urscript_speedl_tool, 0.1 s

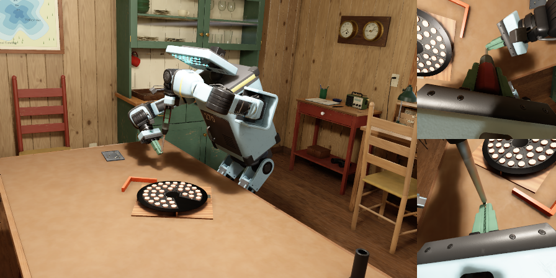R -204 607 1751, 55 67 -50, -67 0 -74, 2. L -171 432 1720, -13 99 11, -5 -12 99, 32. Base. Camera 719, 2 29 96, 100 -6 0

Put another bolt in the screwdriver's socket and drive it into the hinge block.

speedl(in_tool([0.000, 0.000, 0.000, 0.00, 0.00, 0.00]), a=5) # right
rq_move(255) # right
speedl(in_tool([-0.004, 0.002, 0.014, 0.00, 0.00, 0.00]), a=5) # left
rq_move(255) # left
set_base([0.000, 0.000, 0.00])
